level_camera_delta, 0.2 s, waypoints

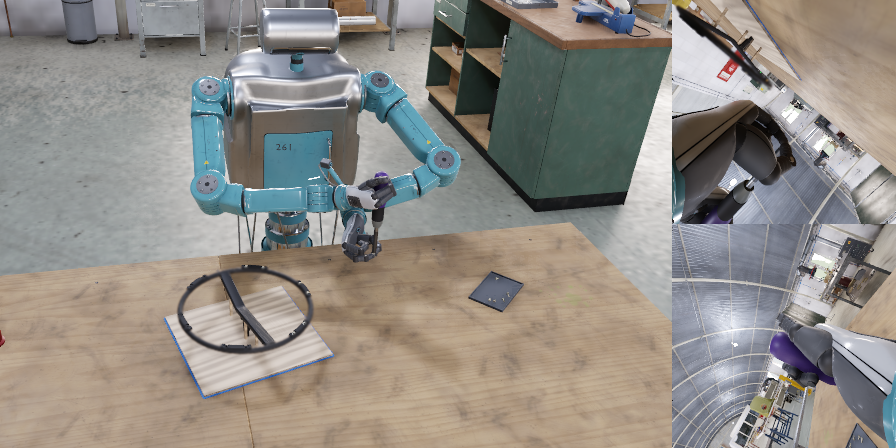R 193 757 1450, 89 -40 22, 24 -1 -97, 0, tips 66 95 78, 21 30 77, 5 28 63. L 148 960 1432, 69 -3 -72, 72 -11 69, 0, tips 18 -41 106, 19 -53 108, 7 -45 63. Base. Camera 1093, 3 52 85, 100 -5 0

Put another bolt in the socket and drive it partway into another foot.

R501509501500500500500t498500502i501501489m501505494 L500499500500500500500t501496498i501504498m500500500 B500500500
